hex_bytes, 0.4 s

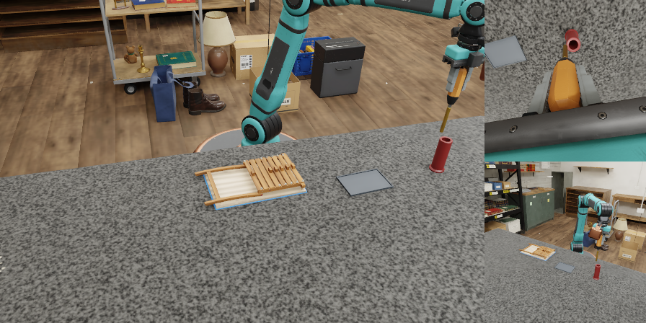R 621 559 1150, -1 100 -1, 96 1 28, 31. Base. Camera 855, 0 58 81, 100 0 0

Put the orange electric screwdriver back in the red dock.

7B289E9BF80B7E9800FFF800800800
